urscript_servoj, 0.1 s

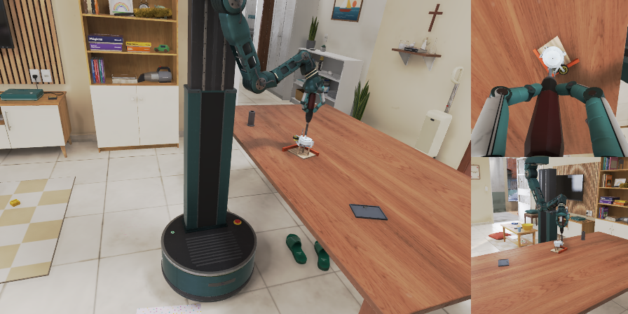R joints -101 21 97 -32 -90 -131, 48 459 225, -2 6 -100, -71 -70 -3, 25, tips 0 -22 149, 17 10 149, -18 10 148. Torso joints 789. Base. Camera 1250 -375 627, -84 33 -44, 33 94 8
servoj([-1.7676, 0.3731, 1.6968, -0.5655, -1.5751, -2.2783])
rq_move(211)
set_thumb([0.000, -0.022, 0.149])
set_index([0.017, 0.010, 0.149])
set_middle([-0.018, 0.010, 0.148])
set_torso([0.789])
set_base([0.000, 0.000, 0.0000])

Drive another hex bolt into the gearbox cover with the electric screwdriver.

servoj([-1.7665, 0.3720, 1.6897, -0.5627, -1.5712, -2.2751])
rq_move(237)
set_thumb([-0.001, 0.006, 0.132])
set_index([0.000, -0.015, 0.133])
set_middle([0.003, -0.015, 0.129])
set_base([0.000, 0.000, -0.0001])
